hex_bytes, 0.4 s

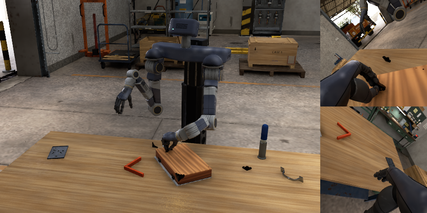R -232 777 2000, 0 100 0, -53 0 -85, 96, tips 15 -12 123, 21 106 124, 4 106 125, -13 107 122, -28 104 102. L 38 870 1637, -21 96 21, 72 29 -63, 4, tips 15 -40 123, 23 -59 125, 6 -59 124, -10 -43 56, -22 -42 50. Base. Camera 946, 0 35 93, 100 1 0

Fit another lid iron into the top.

8008008008008008000008008008008008008008008008008008008008008008007FB7E37A4800800800FFF8008008008068127F980C80A800800800800800800800800800800
